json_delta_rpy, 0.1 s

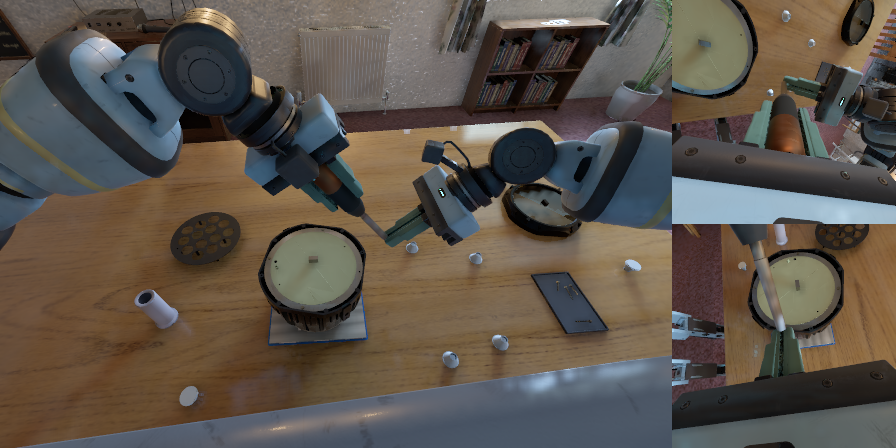R 429 -139 256, 0 71 -71, 100 0 -1, 2. L 428 -53 362, 1 -57 -82, 0 -82 57, 31. Base. Camera 147 -10 628, 65 -8 -75, -12 -99 0

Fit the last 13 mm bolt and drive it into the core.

{"right": {"position": {"x": -0.4, "y": -1.6, "z": -1.7}, "grip": 0.00}, "left": {"grip": 0.00}}
